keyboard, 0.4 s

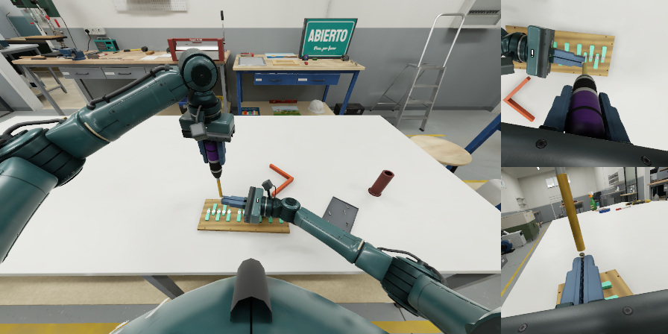R -83 464 351, -99 0 17, 17 0 99, 2. L -95 288 353, 0 100 2, -98 0 18, 32. Base. Head 0 42. Camera 554, 0 67 74, 100 0 0

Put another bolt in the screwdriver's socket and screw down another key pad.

R> a3 r5 w1 x1 L> x32
